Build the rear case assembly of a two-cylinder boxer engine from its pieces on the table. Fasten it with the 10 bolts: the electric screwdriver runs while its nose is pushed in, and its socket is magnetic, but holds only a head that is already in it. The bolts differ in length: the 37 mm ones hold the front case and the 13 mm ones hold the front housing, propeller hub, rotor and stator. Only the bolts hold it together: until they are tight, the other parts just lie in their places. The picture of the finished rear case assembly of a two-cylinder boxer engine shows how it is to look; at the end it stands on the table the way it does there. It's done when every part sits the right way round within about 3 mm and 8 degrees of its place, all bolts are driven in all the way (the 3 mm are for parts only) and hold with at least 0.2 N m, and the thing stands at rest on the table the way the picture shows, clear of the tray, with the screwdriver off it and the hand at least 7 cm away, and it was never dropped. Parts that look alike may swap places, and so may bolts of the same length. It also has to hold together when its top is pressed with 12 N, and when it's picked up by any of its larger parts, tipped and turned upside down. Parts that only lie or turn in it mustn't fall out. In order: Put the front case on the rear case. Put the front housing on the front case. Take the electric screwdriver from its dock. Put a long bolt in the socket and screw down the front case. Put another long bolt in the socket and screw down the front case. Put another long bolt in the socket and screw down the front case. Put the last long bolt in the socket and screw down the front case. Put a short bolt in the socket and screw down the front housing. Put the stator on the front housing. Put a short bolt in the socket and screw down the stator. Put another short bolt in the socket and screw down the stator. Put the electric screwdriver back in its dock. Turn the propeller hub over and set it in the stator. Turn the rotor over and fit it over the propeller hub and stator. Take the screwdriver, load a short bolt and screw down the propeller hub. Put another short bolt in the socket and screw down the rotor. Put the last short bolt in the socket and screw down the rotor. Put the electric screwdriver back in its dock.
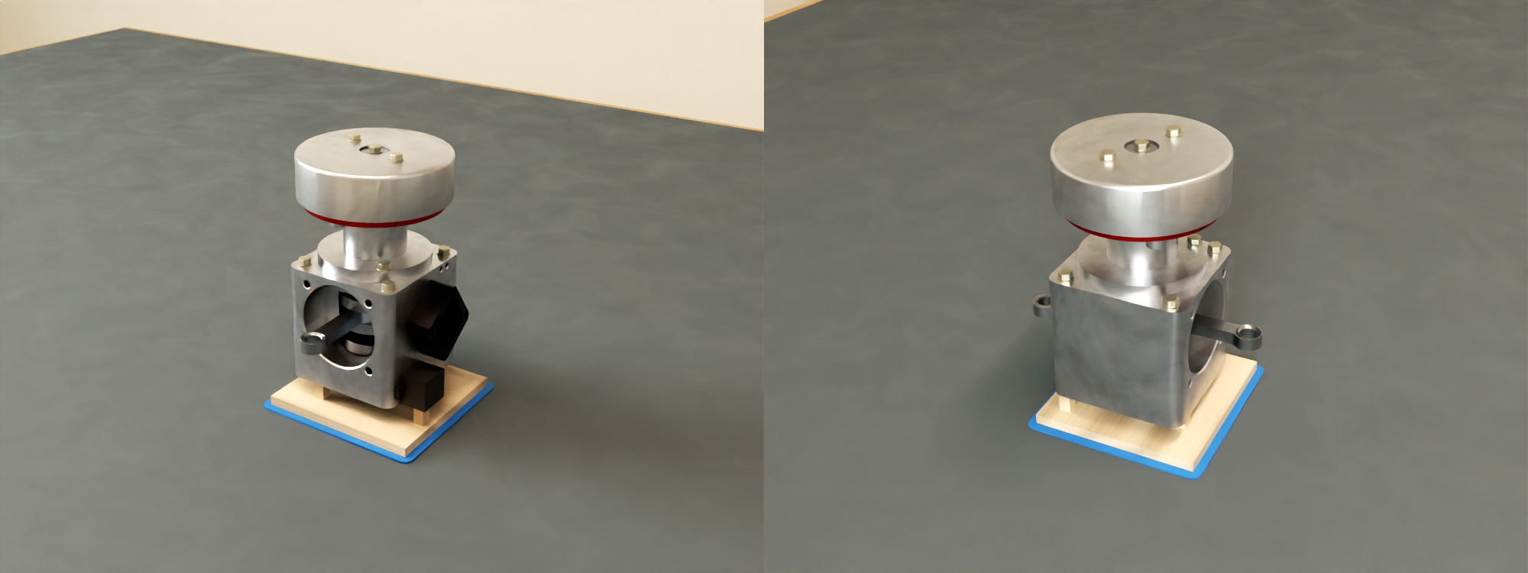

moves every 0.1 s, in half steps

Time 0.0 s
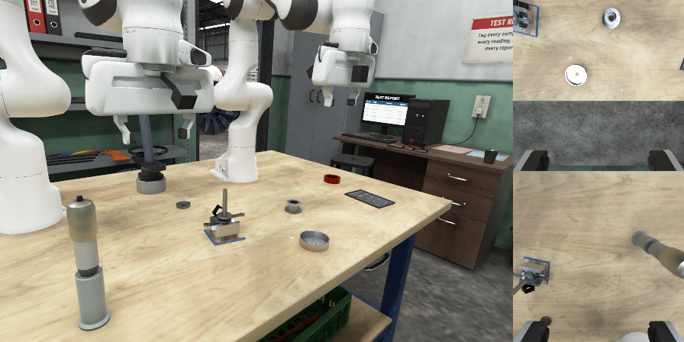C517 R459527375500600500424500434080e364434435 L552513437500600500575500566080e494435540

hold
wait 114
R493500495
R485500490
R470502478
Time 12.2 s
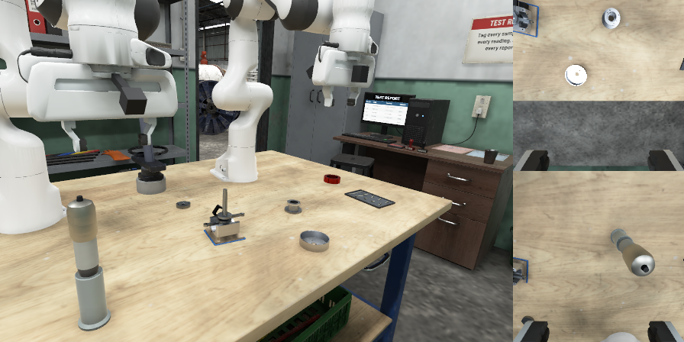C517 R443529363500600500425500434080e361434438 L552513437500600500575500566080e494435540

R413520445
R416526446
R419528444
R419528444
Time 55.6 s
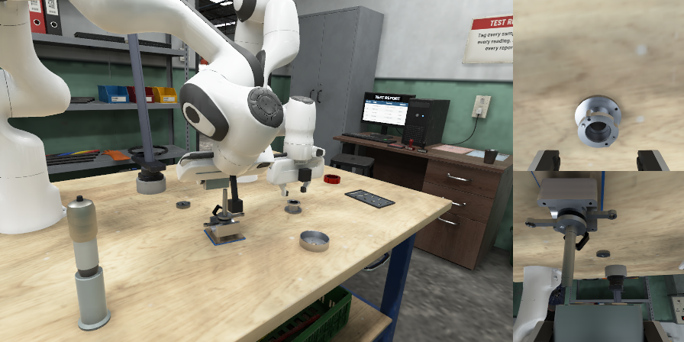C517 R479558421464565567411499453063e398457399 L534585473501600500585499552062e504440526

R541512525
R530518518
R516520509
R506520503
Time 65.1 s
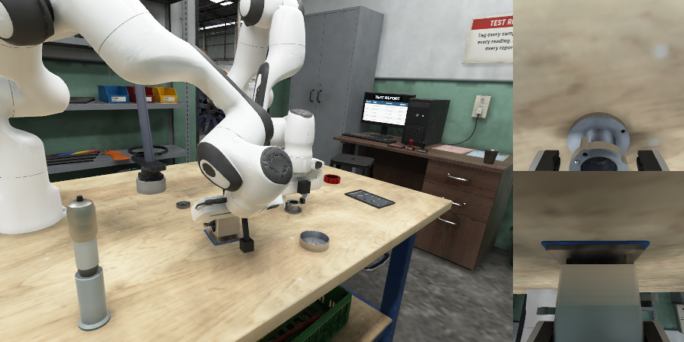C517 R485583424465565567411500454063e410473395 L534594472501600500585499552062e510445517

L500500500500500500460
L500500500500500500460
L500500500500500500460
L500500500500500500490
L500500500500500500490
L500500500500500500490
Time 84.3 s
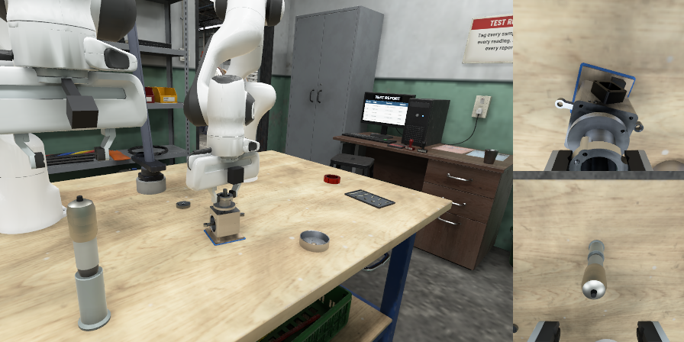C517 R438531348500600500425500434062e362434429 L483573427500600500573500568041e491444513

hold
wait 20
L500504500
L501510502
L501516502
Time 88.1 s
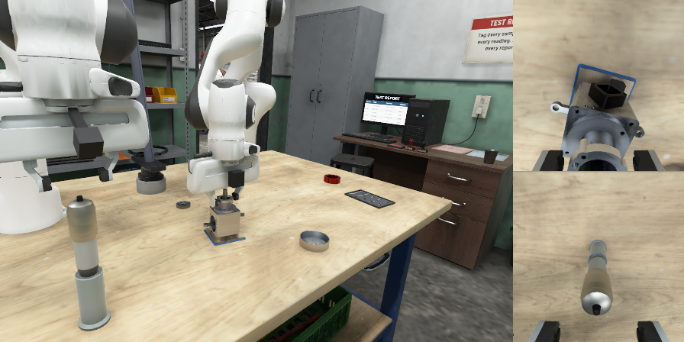C517 R438541351500600500425500434062e364435426 L483576427500600500573500568056e492445511

R498556508
R497550504500500500490
R498538501
R500530500
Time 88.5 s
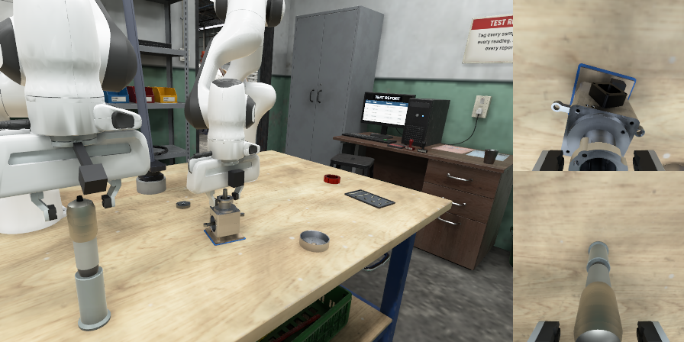C517 R437551352500600501425500434058e366436421 L483575427500600500573500568056e492445511

R500520500
R500512500
hold
R500502500
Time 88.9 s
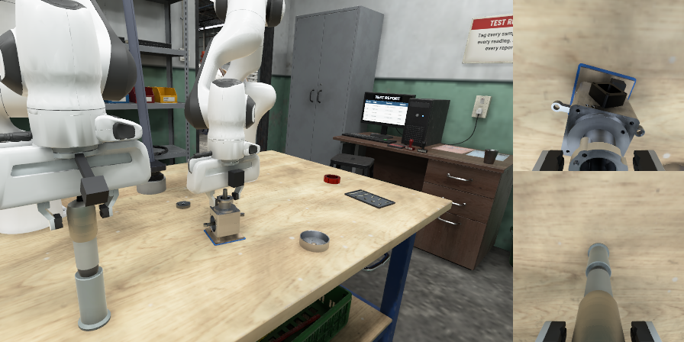C517 R437554352500600500425500434052e367437419 L483575427500600500573500568056e492445511

hold
R500500500499500498460
R500500500500500500460
R500500500500502500460
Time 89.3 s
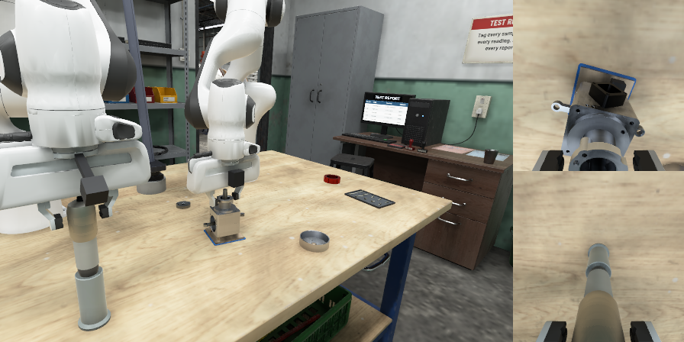C517 R437554352500600500425500434043e367436419 L483575427500600500573500568056e492445511

R500500500500500500460
R500500500500500500462
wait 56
R500496500 L500496500
R499490498 L500490500
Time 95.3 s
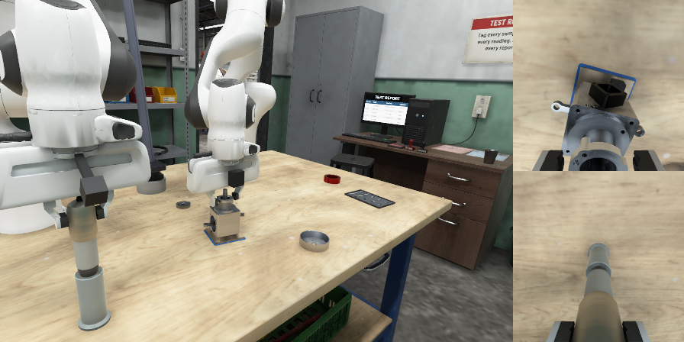C517 R437554352500600500424500435038e367436419 L483575427500600500573500568056e492445511

R499476498 L499478498
R499462498 L500468500
R500448500 L504458503
R501442502 L510450506
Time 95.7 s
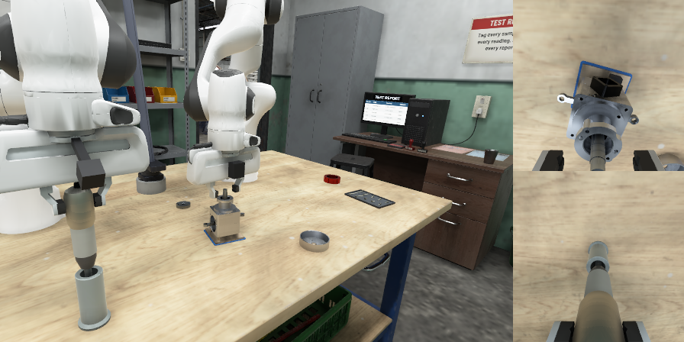C517 R437548352500600500424500435038e365435423 L484569427500600500573500568056e491442516

R503436501 L523450513500498500500
R503434501 L535454522500496500500
R502434504 L552466533500494500500
R503436510 L569476542502492499500
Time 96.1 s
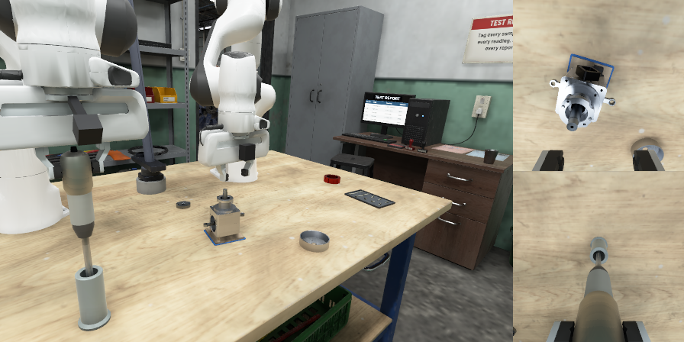C517 R437534352500600500424500435038e362434430 L491559432500600499571500570056e490438526

R509440520 L579486548503492501500
R517444534 L581490552500492500500
R526450552 L583498555500490500500
R535458568 L584504554500490500460
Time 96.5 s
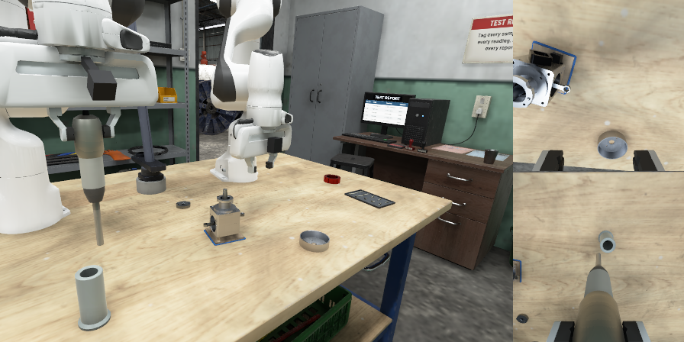C517 R440524357500600500424500435038e358434438 L505557441500600499568500574056e491436535

R541466578e493502541 L586506553502490499460
R545472582 L586506553502492499460
R546476584 L583506552502492499472
R546480589 L583510552500490500500
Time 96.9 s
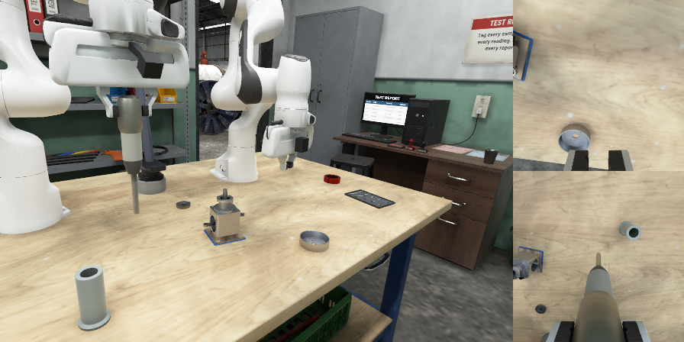C517 R450517376500600500424500435038e356434445 L526559454500600500562500578009e492435539

R547480590 L582510551500490500500
R547482590 L583510552502490499500
R545484590 L582510551501490497500
R541486592 L583512552499490498500
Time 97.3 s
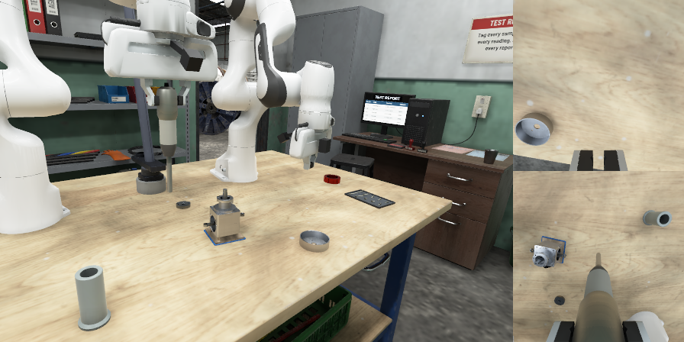C517 R460513395500600500424500435038e355435449 L543561465500600500556500583009e496435541

R542490593 L582516553500492500500
R546492593 L582518553502492499500
R548492592 L581516552502490499500
R546492589 L581514552500490500500
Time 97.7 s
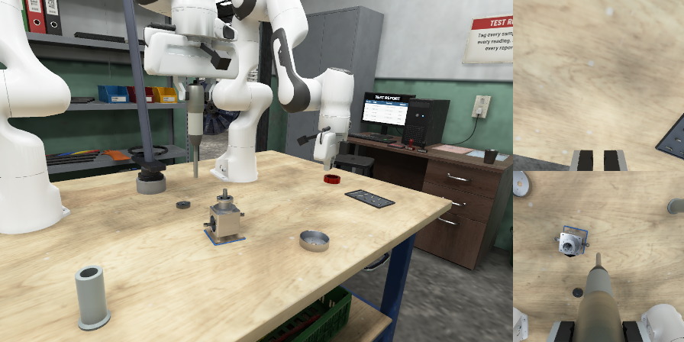C517 R469512415500600500424500435038e357435449 L561564476500600500551500586009e501436539

R546492589 L582516553499490498500
R547494590 L582520553501490497500
R546494593 L582518551502490499500
R546496591 L583514548500492500500
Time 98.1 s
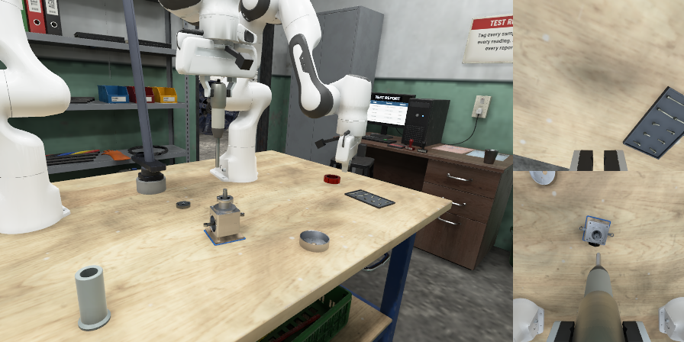C517 R479511434500600500424500435038e362435446 L578568487500600500545500589009e508438536

R542496582 L586512549500492500500
R537496571 L585514551502490499500
R529496553 L582514551501490497500
R519494535 L582514551499490498500
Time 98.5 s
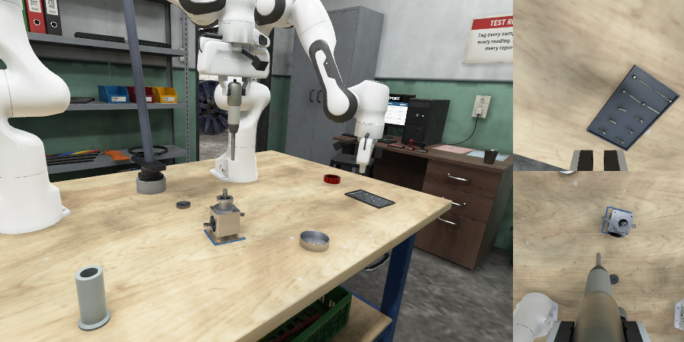C517 R487510450500600500424500435038e369436440 L596571497500600500539500592009e517442533

R510496518 L574512548500492500500
L565510544500494500500
L547506531501494497500
L530504522
